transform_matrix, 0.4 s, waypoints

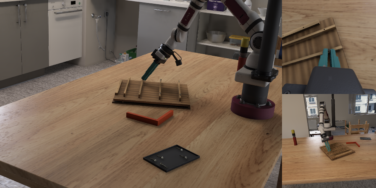R 497 5 48, 47 29 -83, 9 -96 -28, 6. Camera -309 1556 567, 44 -84 -32, -87 -49 6
matrix: 0.876 0.091 0.474 0.497 -0.058 -0.955 0.290 0.005 0.479 -0.282 -0.831 0.048; gripper: 0.006

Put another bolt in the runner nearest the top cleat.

matrix: 0.876 0.090 0.473 0.497 -0.056 -0.957 0.285 0.005 0.478 -0.276 -0.834 0.048; gripper: 0.021
